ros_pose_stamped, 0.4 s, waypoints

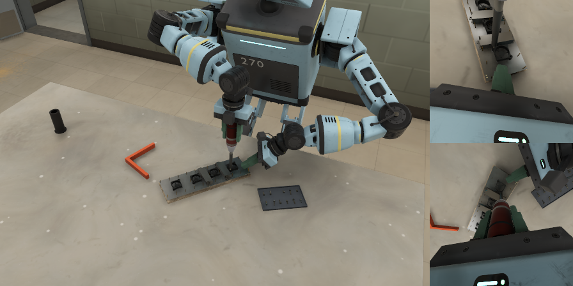R 483 17 179, 1 -1 -100, -2 100 -1, 37. L 443 57 30, 27 -70 -66, -93 -36 0, 0. Base. Camera 1352 357 921, -70 -32 -64, -42 91 0
right_pose: {position: {x: 0.4834, y: 0.0174, z: 0.1788}, orientation: {x: -0.008, y: 1.000, z: -0.003, w: 0.005}}
right_gripper: {position: 0.0368}
left_pose: {position: {x: 0.4430, y: 0.0567, z: 0.0296}, orientation: {x: 0.750, y: -0.517, z: 0.340, w: 0.232}}
left_gripper: {position: 0.0000}
base: {forward: 0.0000, left: 0.0000, turn_left: 0.000}

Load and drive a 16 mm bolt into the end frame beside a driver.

right_pose: {position: {x: 0.4834, y: 0.0178, z: 0.1782}, orientation: {x: -0.008, y: 1.000, z: -0.003, w: 0.005}}
right_gripper: {position: 0.0267}
left_pose: {position: {x: 0.4424, y: 0.0577, z: 0.0257}, orientation: {x: 0.753, y: -0.518, z: 0.336, w: 0.229}}
base: {forward: 0.0000, left: -0.0003, turn_left: 0.000}
